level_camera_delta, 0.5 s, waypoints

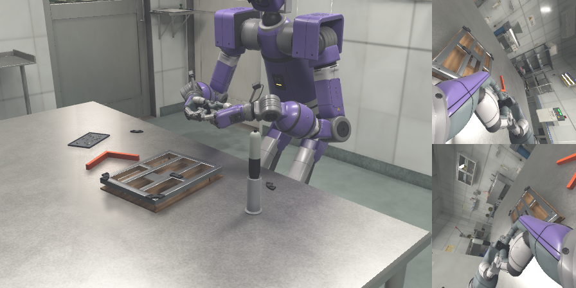R -30 456 1529, 71 -5 -71, -66 32 -68, 5, tips 18 32 107, 18 60 108, 7 43 68, -10 41 60. L -37 455 1533, -72 0 70, 66 -34 67, 8, tips 17 -30 107, 18 -61 108, 7 -45 63, -10 -43 56. Base. Camera 636, 0 35 94, 100 1 0

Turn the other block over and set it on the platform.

R500500500500500500495t500506497i501493497m500501495r500501496 L500500500500500500510t500505500i499489499m500501509r500503508
